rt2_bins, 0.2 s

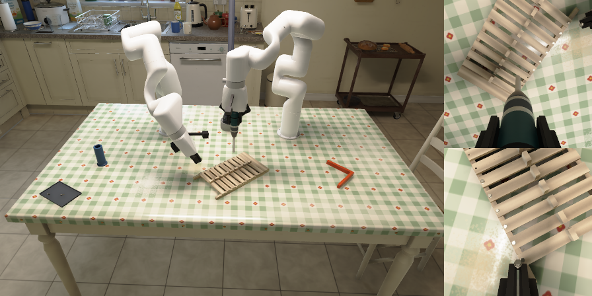R 443 -138 103, -10 44 -89, 97 23 0, 2. L 369 25 263, 0 0 -100, -27 -96 0, 34. Camera 1507 12 891, -82 -3 -57, -4 100 1

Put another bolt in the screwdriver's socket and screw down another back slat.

0 115 158 124 174 139 151 255 128 128 128 128 128 128 254
